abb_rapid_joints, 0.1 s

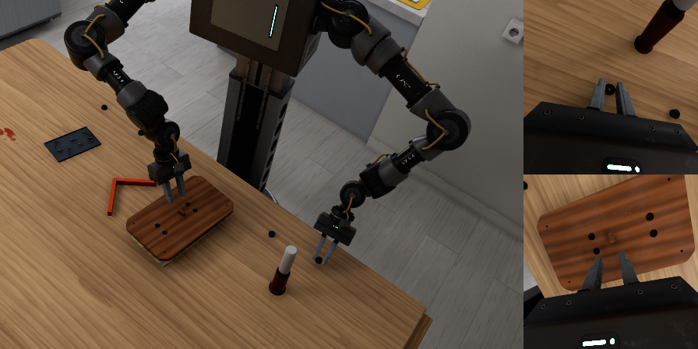R joints 71 12 -100 91 -54 -21 92, 486 14 103, 12 33 -94, 93 -36 -1, 30. L joints 52 71 -119 107 17 -33 88, 418 456 46, 62 -4 -78, -4 -100 1, 19. Torso joints 834. Base. Camera 1307 457 1250, -66 -17 -73, -42 89 17
T_ROB_R: MoveAbsJ [70.7,11.7,-100.5,91.0,-53.7,-20.7,92.1], vmax, fine, tool0;
T_ROB_R: g_MoveTo 29.7;
T_ROB_L: MoveAbsJ [52.0,71.2,-119.1,107.4,17.1,-33.1,87.8], vmax, fine, tool0;
T_ROB_L: g_MoveTo 19.4;
Set_torso [834.5];
Set_base [0.0,0.0,0.0];

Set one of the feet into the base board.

T_ROB_R: MoveAbsJ [68.0,21.8,-101.1,103.6,-48.5,-27.8,96.1], vmax, fine, tool0;
T_ROB_R: g_MoveTo 30.8;
T_ROB_L: MoveAbsJ [51.6,68.2,-118.4,112.1,17.5,-37.1,83.6], vmax, fine, tool0;
T_ROB_L: g_MoveTo 12.5;
